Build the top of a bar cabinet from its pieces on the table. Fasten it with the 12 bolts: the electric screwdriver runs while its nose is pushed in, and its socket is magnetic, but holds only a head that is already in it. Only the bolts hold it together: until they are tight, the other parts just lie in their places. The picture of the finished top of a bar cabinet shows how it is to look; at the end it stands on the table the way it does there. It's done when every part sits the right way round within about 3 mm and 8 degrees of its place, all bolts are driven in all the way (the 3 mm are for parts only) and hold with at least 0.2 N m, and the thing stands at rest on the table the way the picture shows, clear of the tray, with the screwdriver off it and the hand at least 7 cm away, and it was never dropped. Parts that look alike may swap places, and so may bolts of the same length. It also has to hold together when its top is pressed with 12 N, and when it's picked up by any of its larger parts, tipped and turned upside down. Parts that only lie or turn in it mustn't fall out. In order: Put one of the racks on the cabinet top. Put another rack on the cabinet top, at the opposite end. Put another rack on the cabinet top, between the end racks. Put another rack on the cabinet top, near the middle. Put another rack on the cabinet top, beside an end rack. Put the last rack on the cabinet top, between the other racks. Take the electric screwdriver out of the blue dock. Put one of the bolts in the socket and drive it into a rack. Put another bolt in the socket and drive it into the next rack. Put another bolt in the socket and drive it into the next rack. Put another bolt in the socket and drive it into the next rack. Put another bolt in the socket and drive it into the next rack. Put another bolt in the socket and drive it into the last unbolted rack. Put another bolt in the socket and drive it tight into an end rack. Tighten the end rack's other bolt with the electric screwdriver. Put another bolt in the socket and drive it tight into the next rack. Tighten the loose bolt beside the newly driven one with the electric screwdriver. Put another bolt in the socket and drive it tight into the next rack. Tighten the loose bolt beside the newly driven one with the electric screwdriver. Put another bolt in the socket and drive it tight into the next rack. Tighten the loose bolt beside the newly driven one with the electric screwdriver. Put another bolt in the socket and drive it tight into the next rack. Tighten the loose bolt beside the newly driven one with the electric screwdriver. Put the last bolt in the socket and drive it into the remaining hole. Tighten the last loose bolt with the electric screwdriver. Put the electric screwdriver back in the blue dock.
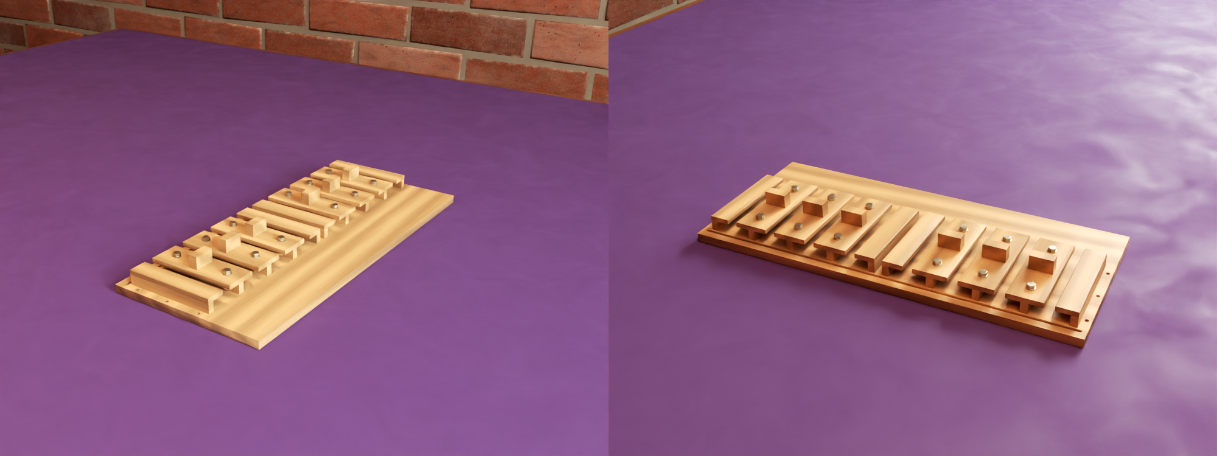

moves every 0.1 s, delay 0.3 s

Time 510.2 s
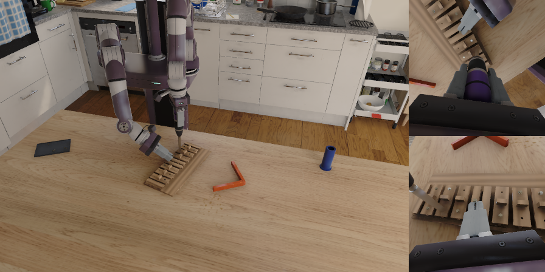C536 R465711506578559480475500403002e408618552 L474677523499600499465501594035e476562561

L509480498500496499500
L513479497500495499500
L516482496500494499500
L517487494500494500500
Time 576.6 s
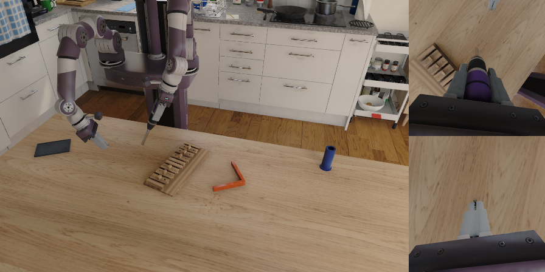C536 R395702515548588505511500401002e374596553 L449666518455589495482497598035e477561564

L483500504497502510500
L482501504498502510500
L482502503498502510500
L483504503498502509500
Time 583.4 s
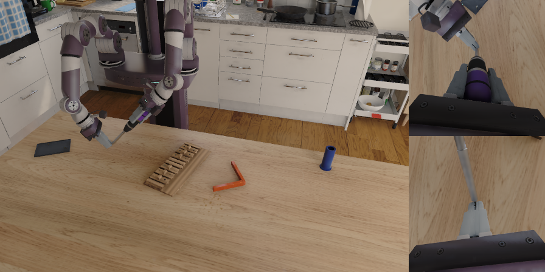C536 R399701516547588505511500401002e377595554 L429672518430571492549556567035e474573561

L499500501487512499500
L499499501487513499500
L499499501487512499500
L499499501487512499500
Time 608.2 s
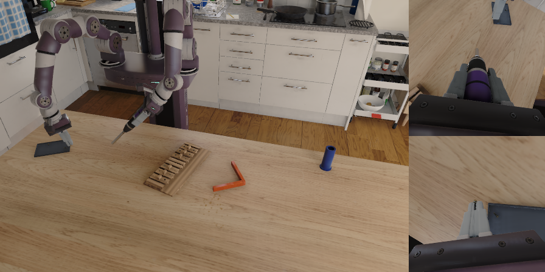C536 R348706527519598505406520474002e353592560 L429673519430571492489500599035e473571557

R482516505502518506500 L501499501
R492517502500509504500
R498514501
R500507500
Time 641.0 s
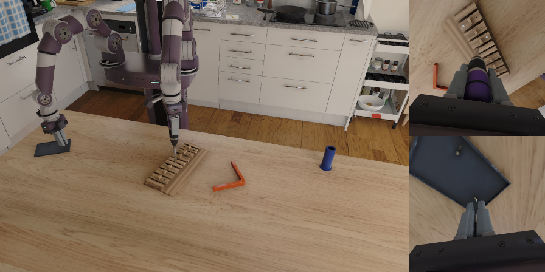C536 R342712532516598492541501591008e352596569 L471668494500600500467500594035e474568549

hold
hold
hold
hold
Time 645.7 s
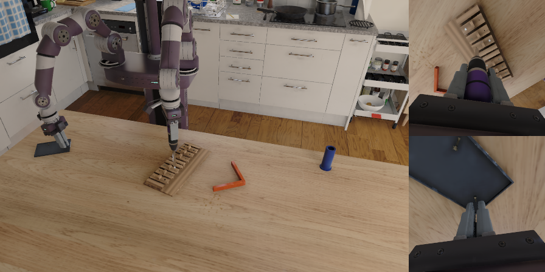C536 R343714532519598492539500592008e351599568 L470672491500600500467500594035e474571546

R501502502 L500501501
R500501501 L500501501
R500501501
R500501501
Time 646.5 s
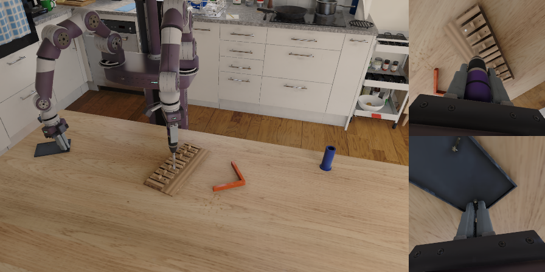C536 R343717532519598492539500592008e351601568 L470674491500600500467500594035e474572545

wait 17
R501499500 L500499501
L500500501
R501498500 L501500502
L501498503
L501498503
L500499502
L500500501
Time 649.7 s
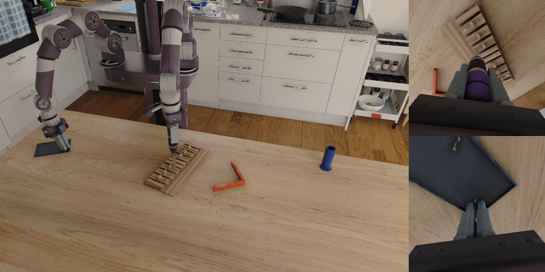C536 R343717532519598492539500592008e351601568 L470675491500600500467500594035e474573545

L501498501
L501497501
hold
hold
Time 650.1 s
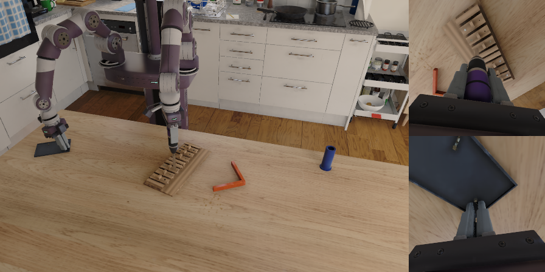C536 R343717532519598492539500592008e351601568 L470675491500600500467500594035e474573545

L500498501
L500499501
L500500501
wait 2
L501500501
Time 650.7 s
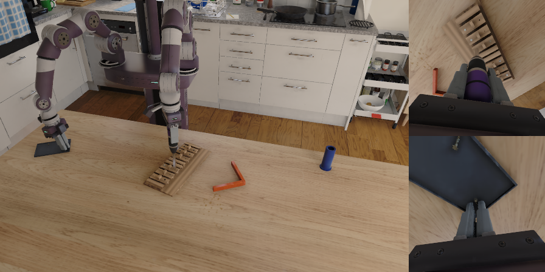C536 R343717532519598492539500592008e351601568 L470675491500600500467500594035e474573545

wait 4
L500499501
L500497501
hold
hold
hold
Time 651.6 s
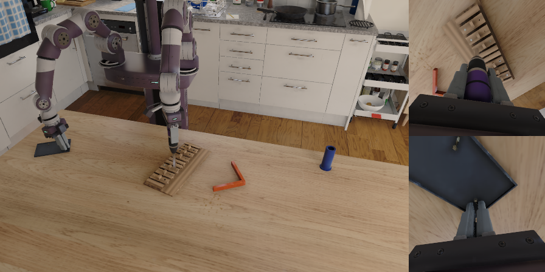C536 R343717532519598492539500592008e351601568 L470675491500600500467500594035e474573545

L501498501
L501499501
L500500501
hold
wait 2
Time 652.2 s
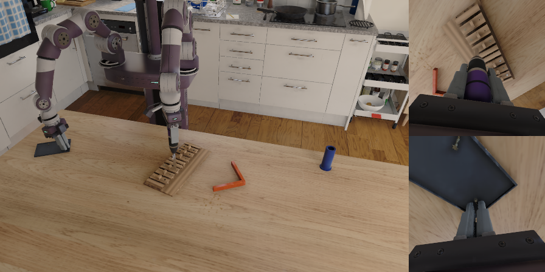C536 R343717532519598492539500592008e351601568 L470675491500600500467500594035e474573545

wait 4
L500497501
hold
L501497500
hold
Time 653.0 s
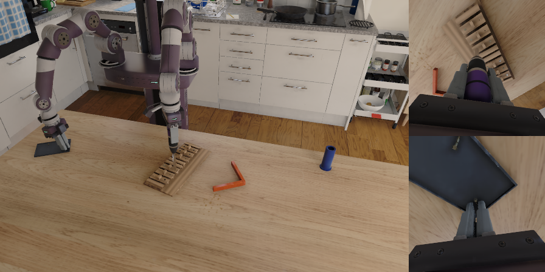C536 R343717532519598492539500592008e351601568 L470675491500600500467500594035e474573545

L500498500
L500500500
hold
L500500501
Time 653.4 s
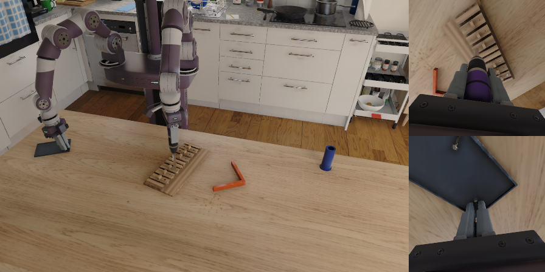C536 R343717532519598492539500592008e351601568 L470674491500600500467500594035e474573545

hold
hold
hold
hold
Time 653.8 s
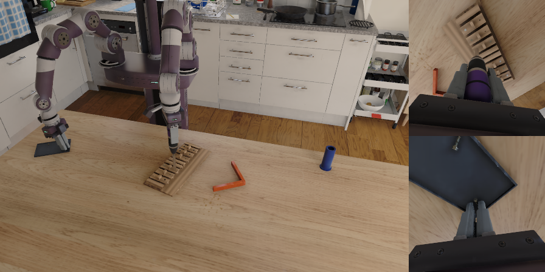C536 R343717532519598492539500592008e351601568 L470675491500600500467500594035e474573544

hold
hold
L501498501
L501497501
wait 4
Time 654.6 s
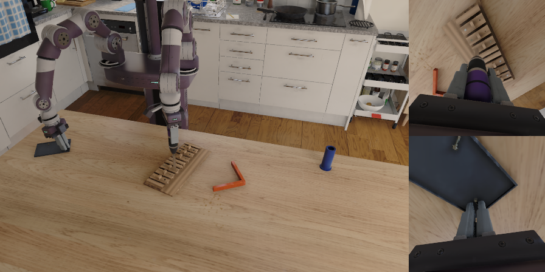C536 R343717532519598492539500592008e351601568 L470675491500600500467500594035e474573545

L500499501
L500500501
hold
hold
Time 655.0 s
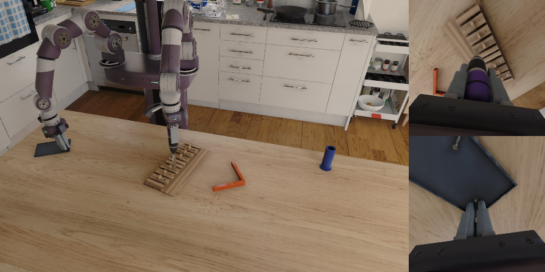C536 R343717532519598492539500592008e351601568 L470675491500600500467500594035e474573545

L501499501
hold
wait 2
L500498501
L500497501
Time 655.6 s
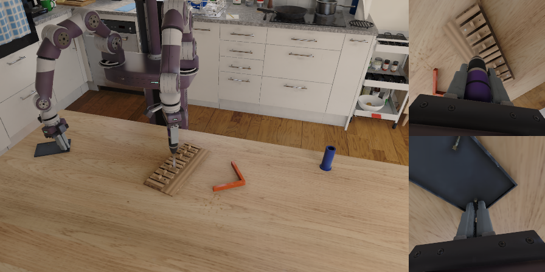C536 R343717532519598492539500592008e351601568 L470675491500600500467500594035e474573544

L501496501
hold
L501498501
L501499501
L501500501
L500500501500499499500
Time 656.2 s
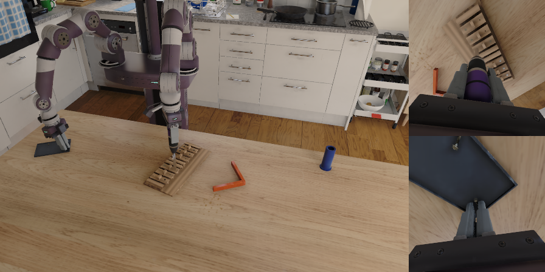C536 R343717532519598492539500592008e351601568 L471674491500600500467500594035e474573545

hold
hold
hold
hold
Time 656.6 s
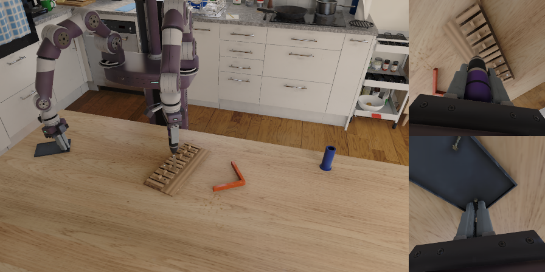C536 R343717532519598492539500592008e351601568 L470675491500600500466500594035e474573544

hold
hold
L501499501
L501498501
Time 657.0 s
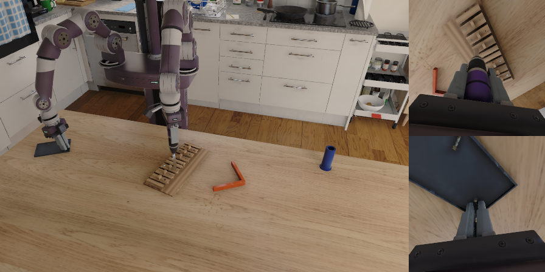C536 R343717532519598492539500592008e351601568 L470675491500600500466500594035e474573544

L501497501
L501497500
L500497499
L500498500
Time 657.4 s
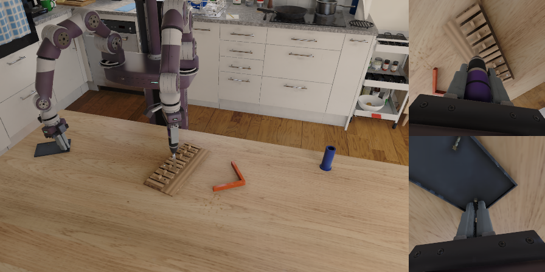C536 R343717532519598492539500592008e351601568 L471675491500600500466500594035e474573544

L500499500
L500500501
L500500501
hold
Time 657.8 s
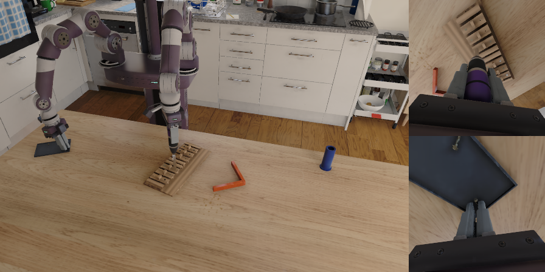C536 R343717532519598492539500592008e351601568 L470675491500600500466500594035e474573544

hold
hold
hold
hold
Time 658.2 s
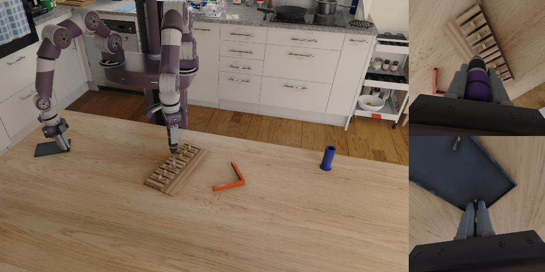C536 R343717532519598492539500592008e351601568 L470675491500600500466500594035e474573544

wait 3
L501498501
L501497500
L500496500
hold
L500498501
L500499502
L500500501
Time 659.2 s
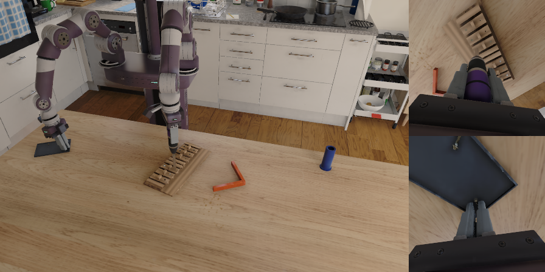C536 R343717532519598492539500592008e351601568 L470674491500600500466500594035e474573544

L500500501
hold
hold
hold
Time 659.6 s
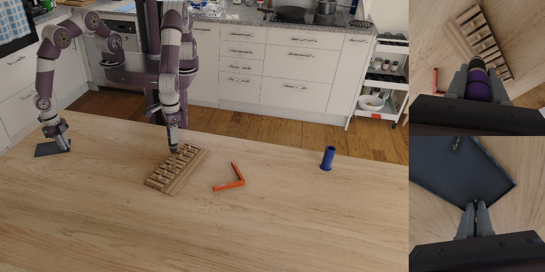C536 R343717532519598492539500592008e351601568 L470675491501600500466500594035e473573544

hold
hold
hold
hold
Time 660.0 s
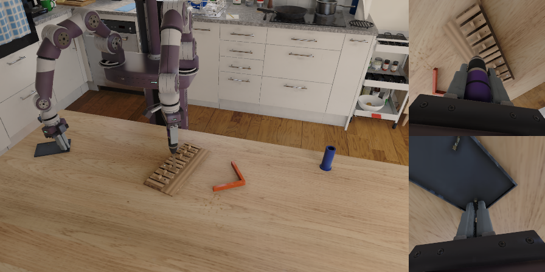C536 R343717532519598492539500592008e351601568 L470675491501600500466500594035e473573544

L500498500
L500497500
hold
L500497501
L500498501
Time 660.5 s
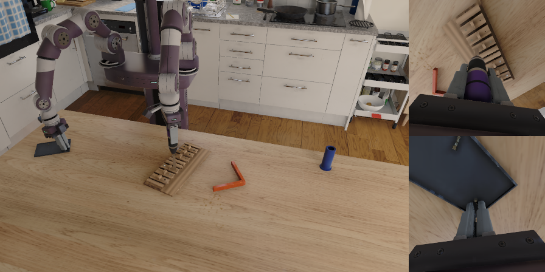C536 R343717532519598492539500592008e351601568 L470675491501600501466500594035e473573544

L500499501
L500500501
hold
hold
hold
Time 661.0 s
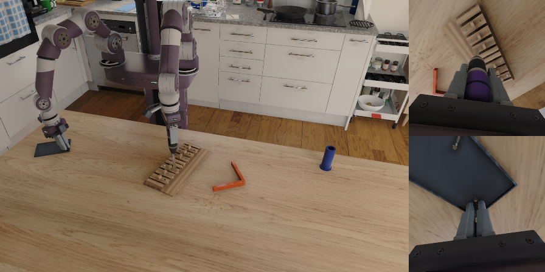C536 R343717532519598492539500592008e351601568 L470675491501600500466500594035e473573544

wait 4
L501499501
L501497502
L502497502
L502497501
hold
L501498500
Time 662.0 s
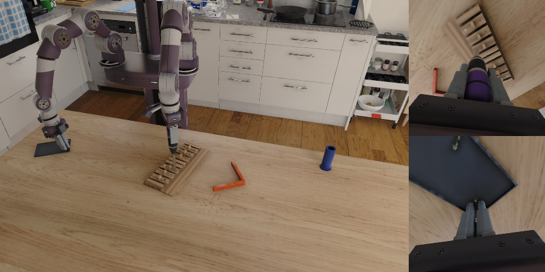C536 R343717532519598492539500592008e351601568 L470675491501600500466500594035e474573544

L501499501
L501500501
hold
hold
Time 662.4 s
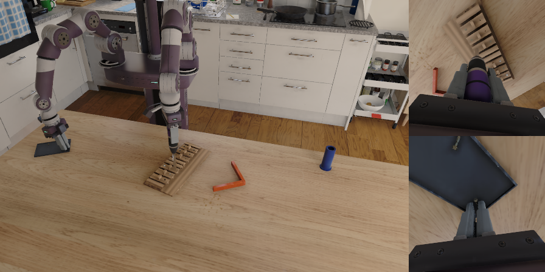C536 R343717532519598492539500592008e351601568 L470675491500600500466500594035e474573544

hold
hold
hold
hold
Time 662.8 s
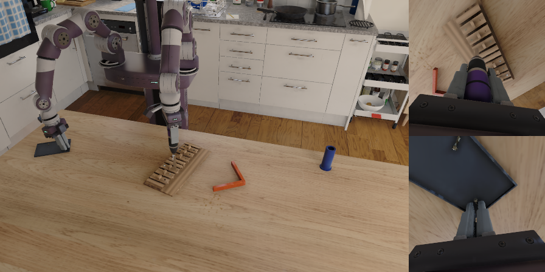C536 R343717532519598492539500592008e351601568 L470675491500600500466500594035e474573544

L501498501
L501497501
L500496500
L499496500
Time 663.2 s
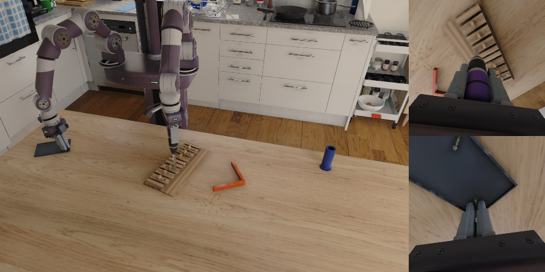C536 R343717532519598492539500592008e351601568 L470675491500600500466500594035e474573544

L499498501
hold
L500500502
L500500501
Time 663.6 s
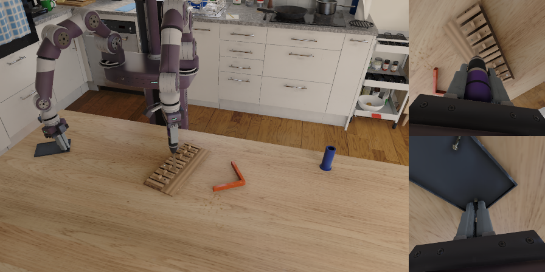C536 R343717532519598492539500592008e351601568 L470674491501600500466500594035e474573544

hold
L500499501
hold
hold
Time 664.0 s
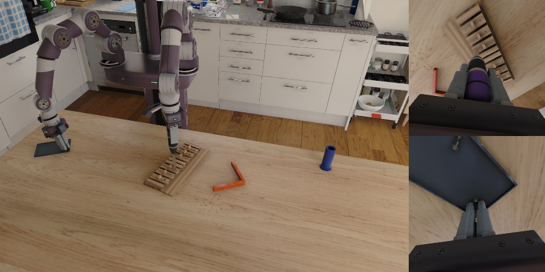C536 R343717532519598492539500592008e351601568 L470675491501600500466500594035e473573544

hold
hold
L500498501
L500497501
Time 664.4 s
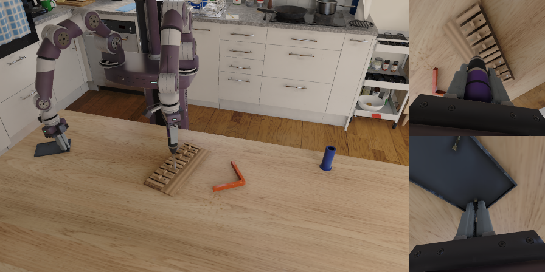C536 R343717532519598492539500592008e351601568 L470675491501600500466500594035e473573544

L500496501
hold
hold
hold
L501499501
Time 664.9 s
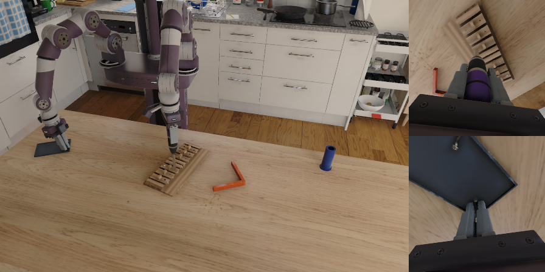C536 R343717532519598492539500592008e351601568 L470674491501600500466500594035e473573545

L501500501
L500500501
hold
hold
hold
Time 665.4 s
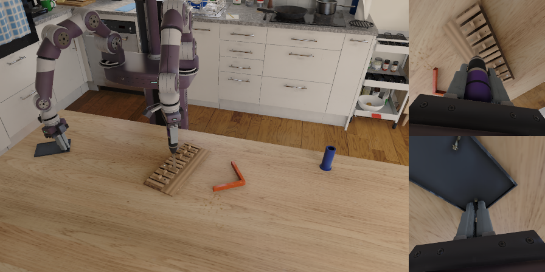C536 R343717532519598492539500592008e351601568 L470675491501600500466500594035e473573544

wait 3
L500498501
L500496501
hold
hold
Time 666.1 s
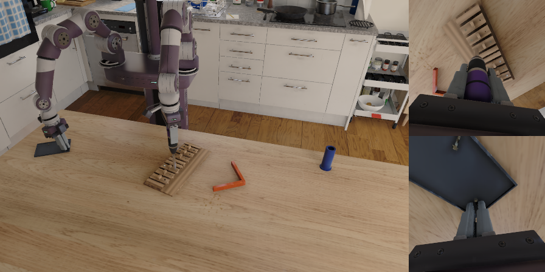C536 R343717532519598492539500592008e351601568 L470675491501600500466500594035e473573544

hold
L500499501
L500500501
L500500501
hold
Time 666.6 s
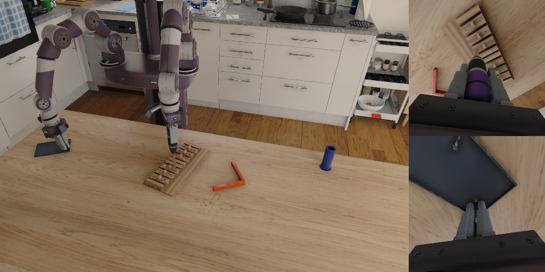C536 R343717532519598492539500592008e351601568 L470675491501600500466500594035e473573544

hold
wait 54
L500497501
L501496501
L502496501
